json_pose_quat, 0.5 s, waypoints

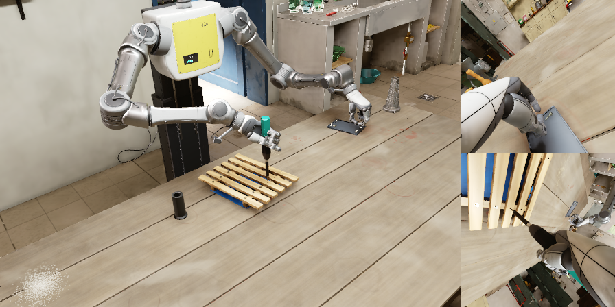R 733 -110 205, 95 17 -26, -28 82 -49, 0, tips 25 83 120, 25 78 91, 6 49 78, -12 46 76. L 608 490 37, 0 0 -100, -99 -11 0, 0, tips 18 -40 122, 19 -62 124, 7 -46 80, -11 -44 72. Base. Camera 1603 -912 876, -71 50 -50, 61 79 -7
{"right": {"position": [0.733, -0.110, 0.205], "rotation": [0.597, -0.276, 0.745, -0.109], "gripper": 0.000, "thumb": [0.025, 0.083, 0.120], "index": [0.025, 0.078, 0.091], "middle": [0.006, 0.049, 0.078], "ring": [-0.012, 0.046, 0.076]}, "left": {"position": [0.608, 0.490, 0.037], "rotation": [0.000, -0.745, 0.668, -0.002], "gripper": 0.000, "thumb": [0.018, -0.040, 0.122], "index": [0.019, -0.062, 0.124], "middle": [0.007, -0.046, 0.080], "ring": [-0.011, -0.044, 0.072]}, "base": [0.000, 0.000, 0.000]}

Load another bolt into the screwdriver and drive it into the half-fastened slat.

{"right": {"position": [0.734, -0.110, 0.201], "rotation": [0.595, -0.276, 0.747, -0.108], "thumb": [0.028, 0.096, 0.109], "index": [0.025, 0.075, 0.090], "middle": [0.006, 0.049, 0.074], "ring": [-0.012, 0.047, 0.073]}, "left": {"rotation": [0.001, -0.744, 0.668, -0.002]}}
